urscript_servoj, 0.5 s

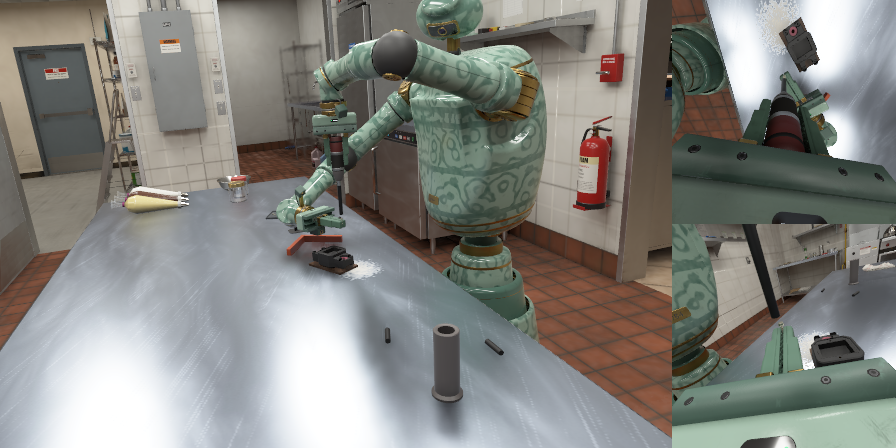R joints 59 21 -78 57 -57 98 -143, 434 -8 96, -48 88 0, 88 48 0, 2. L joints 119 12 -100 100 138 -98 8, 429 -3 269, 1 0 -100, 96 -29 0, 34. Torso joints 291. Base. Camera 785 1241 480, -25 -93 -28, -96 28 -8
servoj([1.0314, 0.3749, -1.3560, 0.9990, -0.9943, 1.7041, -2.4874]) # right
rq_move(251) # right
servoj([2.0843, 0.2088, -1.7504, 1.7377, 2.4119, -1.7055, 0.1320]) # left
rq_move(177) # left
set_torso([0.291])
set_base([0.000, 0.000, 0.0000])

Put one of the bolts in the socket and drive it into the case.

servoj([1.0310, 0.3754, -1.3558, 1.0000, -0.9941, 1.7033, -2.4873]) # right
rq_move(255) # right
servoj([2.0671, 0.2268, -1.7576, 1.7534, 2.3866, -1.6958, 0.1266]) # left
rq_move(200) # left
